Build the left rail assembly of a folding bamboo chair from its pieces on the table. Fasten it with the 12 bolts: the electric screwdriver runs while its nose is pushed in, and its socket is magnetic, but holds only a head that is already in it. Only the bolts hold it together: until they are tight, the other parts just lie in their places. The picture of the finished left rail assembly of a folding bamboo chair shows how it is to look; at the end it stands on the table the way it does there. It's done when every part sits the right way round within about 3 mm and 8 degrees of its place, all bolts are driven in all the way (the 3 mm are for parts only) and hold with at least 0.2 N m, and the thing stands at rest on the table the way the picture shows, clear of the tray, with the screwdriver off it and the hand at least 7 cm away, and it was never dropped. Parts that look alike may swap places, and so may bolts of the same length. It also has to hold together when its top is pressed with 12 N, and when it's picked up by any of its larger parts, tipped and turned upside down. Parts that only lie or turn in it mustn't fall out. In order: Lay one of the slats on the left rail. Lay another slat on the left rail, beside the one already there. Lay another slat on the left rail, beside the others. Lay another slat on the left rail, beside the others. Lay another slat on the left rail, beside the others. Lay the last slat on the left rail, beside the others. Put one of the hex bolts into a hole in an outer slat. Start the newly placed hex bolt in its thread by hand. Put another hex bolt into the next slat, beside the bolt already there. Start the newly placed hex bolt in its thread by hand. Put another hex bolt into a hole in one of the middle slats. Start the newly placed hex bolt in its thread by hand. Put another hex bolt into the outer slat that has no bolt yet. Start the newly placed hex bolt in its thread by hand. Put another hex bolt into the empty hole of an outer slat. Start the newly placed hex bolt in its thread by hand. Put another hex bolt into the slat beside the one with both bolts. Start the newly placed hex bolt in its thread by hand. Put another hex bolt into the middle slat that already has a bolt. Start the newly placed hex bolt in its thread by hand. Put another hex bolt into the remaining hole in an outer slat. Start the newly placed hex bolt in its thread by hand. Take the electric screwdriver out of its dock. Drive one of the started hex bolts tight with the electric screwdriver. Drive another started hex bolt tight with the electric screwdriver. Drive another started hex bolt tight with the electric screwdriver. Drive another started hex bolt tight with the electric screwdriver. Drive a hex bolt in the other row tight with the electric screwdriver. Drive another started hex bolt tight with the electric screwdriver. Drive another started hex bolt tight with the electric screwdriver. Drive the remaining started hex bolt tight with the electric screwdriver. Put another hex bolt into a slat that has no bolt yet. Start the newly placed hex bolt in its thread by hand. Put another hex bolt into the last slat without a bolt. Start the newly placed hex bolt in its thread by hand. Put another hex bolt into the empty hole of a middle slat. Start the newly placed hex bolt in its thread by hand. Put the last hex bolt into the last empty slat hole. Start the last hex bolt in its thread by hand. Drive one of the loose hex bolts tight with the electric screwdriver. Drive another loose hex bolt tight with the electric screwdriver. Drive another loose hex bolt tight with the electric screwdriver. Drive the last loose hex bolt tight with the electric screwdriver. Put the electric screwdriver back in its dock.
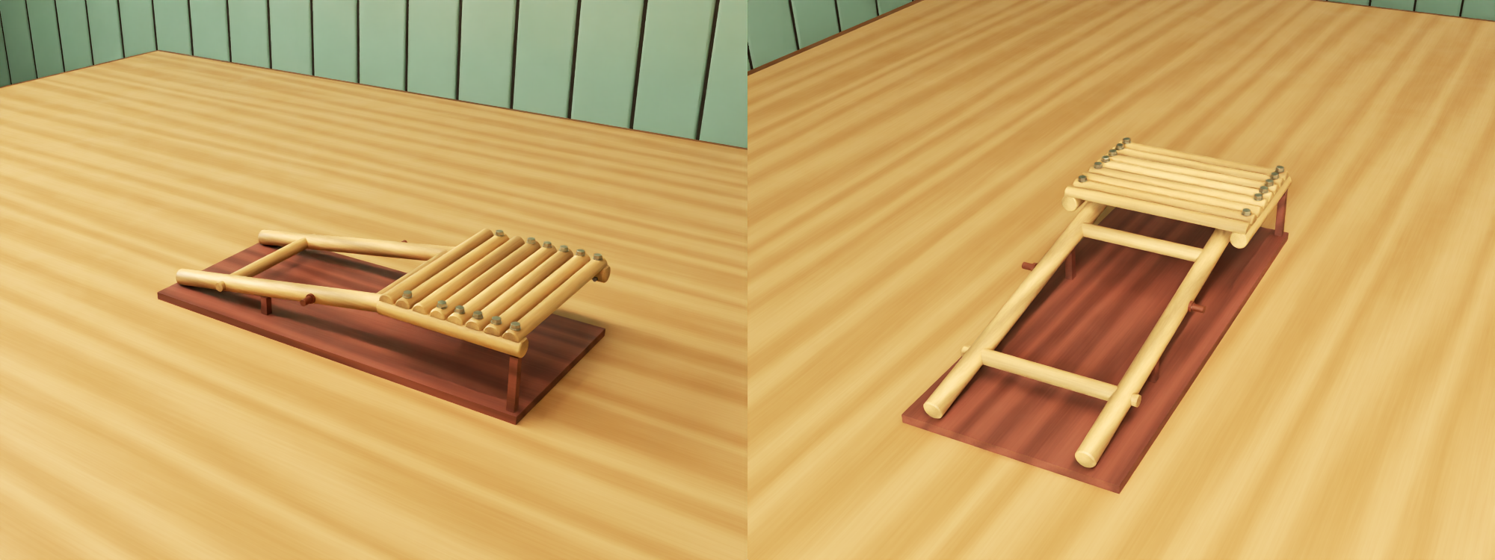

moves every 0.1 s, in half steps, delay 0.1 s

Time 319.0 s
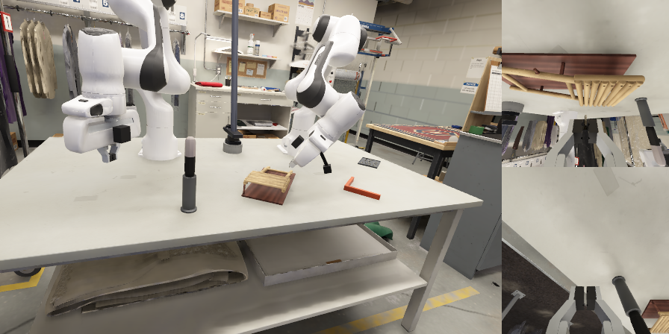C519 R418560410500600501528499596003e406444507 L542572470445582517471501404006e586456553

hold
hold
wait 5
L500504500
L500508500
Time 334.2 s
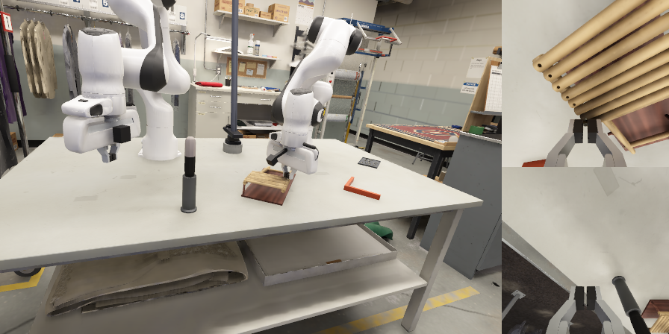C519 R418560410500600501528499596003e406444507 L541583469501600499434501575005e580458550

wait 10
L500498500
hold
L498496500
hold
hold
hold
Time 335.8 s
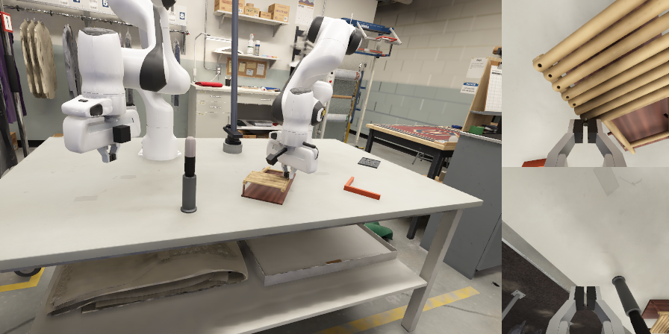C519 R418560410500600501528499596003e406444507 L541583469501600499434501575005e580458551

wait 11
L500502500
L500504500500500500514
L500504500500500500508
hold
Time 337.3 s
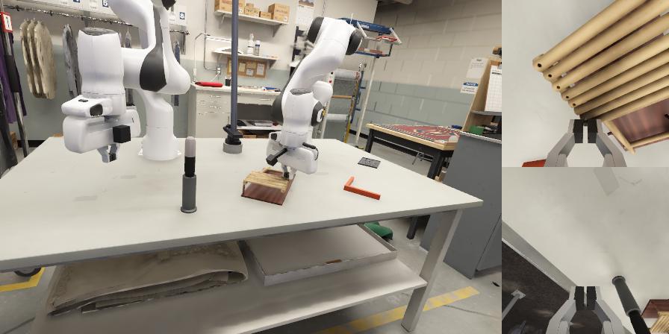C519 R418560410500600501528499596003e406444507 L541583469501600499434501575011e580458550

hold
hold
hold
hold
